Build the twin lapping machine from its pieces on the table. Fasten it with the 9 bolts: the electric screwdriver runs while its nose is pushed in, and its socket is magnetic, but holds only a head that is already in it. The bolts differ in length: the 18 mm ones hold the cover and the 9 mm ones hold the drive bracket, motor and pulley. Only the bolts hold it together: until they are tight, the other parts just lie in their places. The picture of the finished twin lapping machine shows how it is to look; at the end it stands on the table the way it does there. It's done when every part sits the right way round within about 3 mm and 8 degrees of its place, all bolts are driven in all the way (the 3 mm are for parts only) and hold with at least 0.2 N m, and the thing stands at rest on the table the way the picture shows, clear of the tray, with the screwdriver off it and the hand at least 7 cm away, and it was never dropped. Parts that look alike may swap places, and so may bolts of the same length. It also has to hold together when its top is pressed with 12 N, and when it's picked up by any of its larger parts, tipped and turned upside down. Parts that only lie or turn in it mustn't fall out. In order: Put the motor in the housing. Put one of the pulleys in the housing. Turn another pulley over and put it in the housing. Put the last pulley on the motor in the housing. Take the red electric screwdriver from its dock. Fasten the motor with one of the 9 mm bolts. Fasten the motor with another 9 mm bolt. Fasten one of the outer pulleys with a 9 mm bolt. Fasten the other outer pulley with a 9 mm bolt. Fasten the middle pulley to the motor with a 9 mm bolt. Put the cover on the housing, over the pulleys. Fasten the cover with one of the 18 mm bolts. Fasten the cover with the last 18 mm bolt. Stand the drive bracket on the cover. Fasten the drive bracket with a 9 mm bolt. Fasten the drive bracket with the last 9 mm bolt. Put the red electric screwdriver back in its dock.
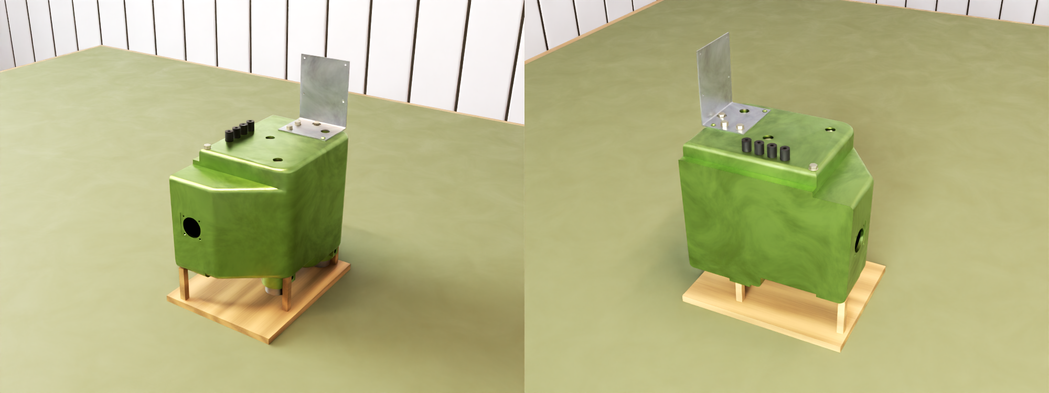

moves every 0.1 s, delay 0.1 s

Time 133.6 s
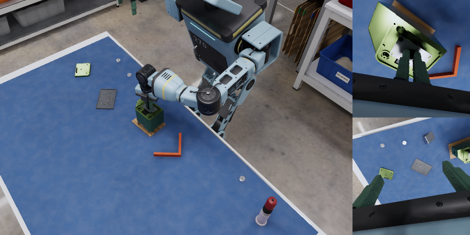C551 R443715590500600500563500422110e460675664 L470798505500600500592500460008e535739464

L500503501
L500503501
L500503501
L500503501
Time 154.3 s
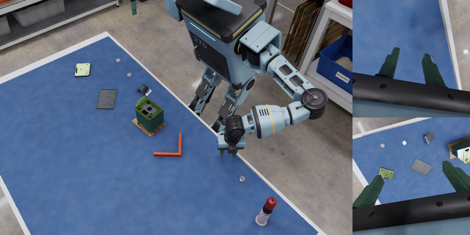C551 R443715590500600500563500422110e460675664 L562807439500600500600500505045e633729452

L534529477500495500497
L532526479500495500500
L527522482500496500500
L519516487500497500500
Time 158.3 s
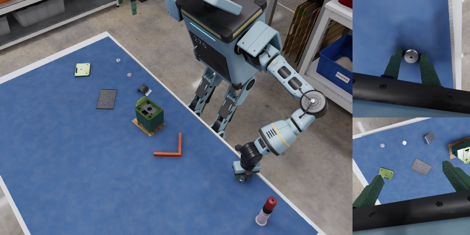C551 R443715590500600500563500422110e460675664 L579833426500600500599500515033e636732453

hold
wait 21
L500498500
L499494499
L498488500
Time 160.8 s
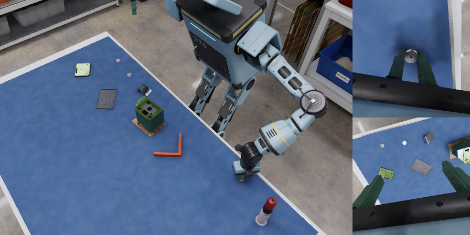C551 R443715590500600500563500422110e460675664 L579832426500600500599500515023e636732453

L496481502501501500500
L491476506
L482472511501502499500
L474470515502504499500
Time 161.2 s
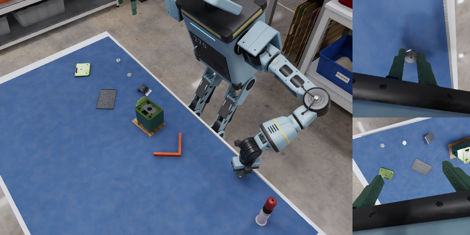C551 R443715590500600500563500422110e460675664 L576823428500600500599500514023e638730454

L469469519502505500500
L467469521502504500500
L466470522502504500500e483500490
L465472522503505500500
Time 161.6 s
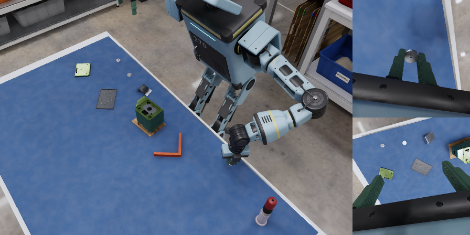C551 R443715590500600500563500422110e460675664 L563810436500600503600500508023e635730452

L464471521502505500500
L464475522502505499500
L463480523502505499500
L462488524503505500500
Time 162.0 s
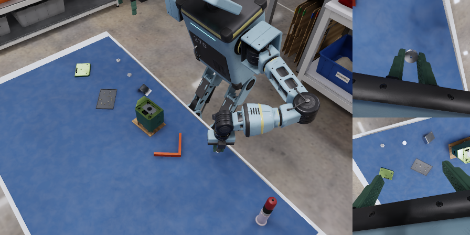C551 R443715590500600500563500422110e460675664 L547798445501600506600499500023e624730447

L461494524503505500500
L460498524502506500500
L460499525502506500500e456504493
L460500524502505500500
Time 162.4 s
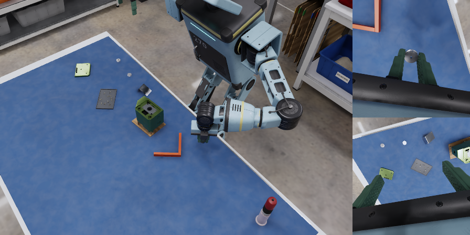C551 R443715590500600500563500422110e460675664 L530796456502600509600499491023e608733442

L459500523502505500500
L459500524503506500500
L460500525503506500500
L461500525502505500500
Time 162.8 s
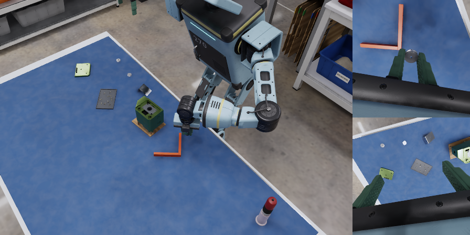C551 R443715590500600500563500422110e460675664 L513796466504599513599498483023e588735441

L461501525502505500500e456502508
L460500525502506501500
L459500525502506501500
L459500525502505500500
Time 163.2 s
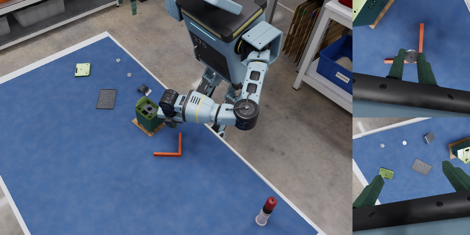C551 R443715590500600500563500422110e460675664 L496796476505599515597499475023e569737444

L459500525502505500500
L460500524502506500500
L463500522502506500500
L470500518502504501500
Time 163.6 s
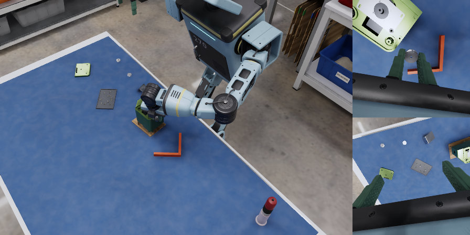C551 R443715590500600500563500422110e460675664 L478796487507598518594499467023e550738453

L480500512501502501500
L489500507
L495499503500501500500
hold
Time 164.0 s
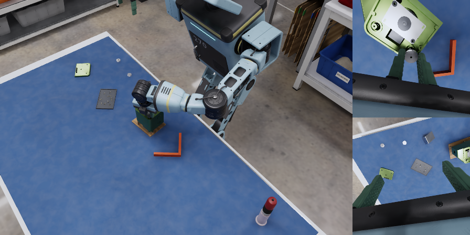C551 R443715590500600500563500422110e460675664 L470796492507598519593500464023e541739459

hold
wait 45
L500501500
L501502500
L501503501
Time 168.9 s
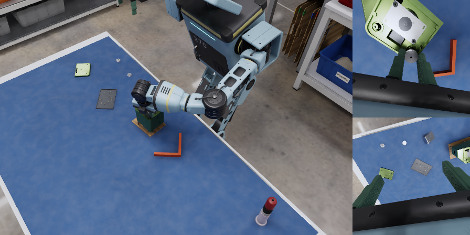C551 R443715590500600500563500422110e460675664 L470796491507598519593500464023e540739460

L501504502
L500505502
L500504501
L500504500
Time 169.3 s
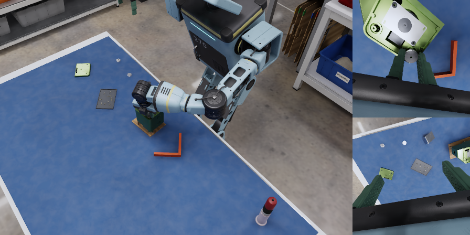C551 R443715590500600500563500422110e460675664 L470797492507598519593500464023e540739460

L500504500
L500500500
hold
hold
hold
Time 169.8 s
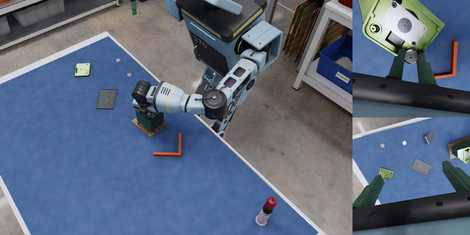C551 R443715590500600500563500422110e460675664 L470798492508598519593500464023e540740460

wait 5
L500501501
L501502501
L501502502
L501503502
L501502503
L501502504
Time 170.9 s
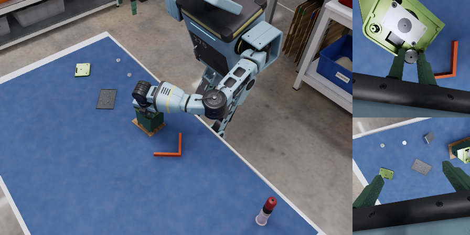C551 R443715590500600500563500422110e460675664 L470798492507598519593500464023e540740460

L502502504
L501501503499500501500
L501502503495500502500
L500502502493500503500
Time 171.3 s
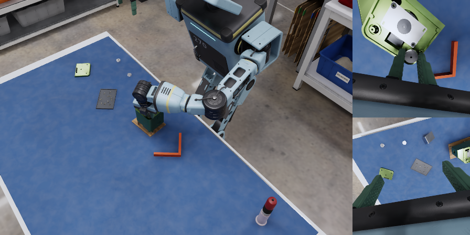C551 R443715590500600500563500422110e460675664 L471799493507598518593500464023e540740459

L500502502492501503500
L500502501492501503500
L500501501492500503500
L500501501494500503500
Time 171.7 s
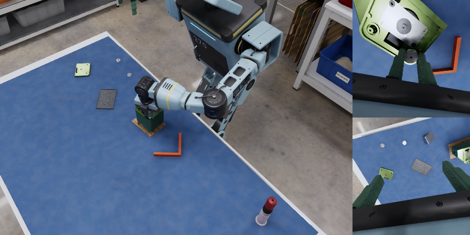C551 R443715590500600500563500422110e460675664 L471799493502600505593500463023e540738459

L500501501
L500501501
hold
hold
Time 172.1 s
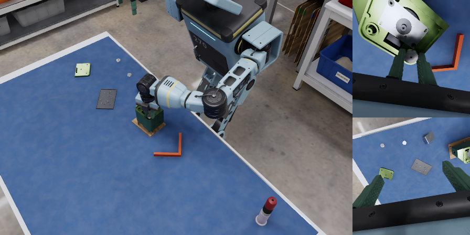C551 R443715590500600500563500422110e460675664 L471800493500600500593500463023e540738459

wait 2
Le501508501
L500501501500500500515
L500501501500500500511
hold
